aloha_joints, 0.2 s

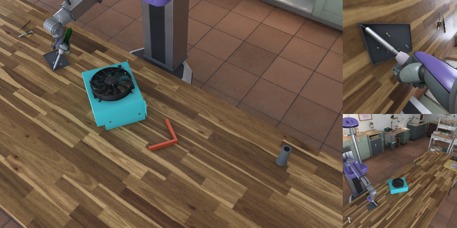R joints 6 77 143 -12 -98 70, 577 -64 34, -46 44 -77, 0 -87 -49, 0, tips 35 63 103, 19 32 75, 6 29 74, -8 27 69, -19 29 64. Torso joints 650. Base. Camera 1492 1259 1344, -51 -37 -77, -59 81 0
[0.097, 1.345, 0.143, -0.212, -1.707, 1.221, 0.00, 0.035, 0.063, 0.103, 0.019, 0.032, 0.075, 0.006, 0.029, 0.074, -0.008, 0.027, 0.069, -0.019, 0.029, 0.064, 0.650, 0.000, 0.000, 0.000]

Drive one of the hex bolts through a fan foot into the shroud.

[0.093, 1.347, 0.143, -0.217, -1.705, 1.227, 0.00, 0.034, 0.065, 0.102, 0.019, 0.031, 0.073, 0.006, 0.029, 0.074, -0.008, 0.026, 0.068, -0.017, 0.029, 0.057, 0.650, 0.000, 0.000, 0.000]
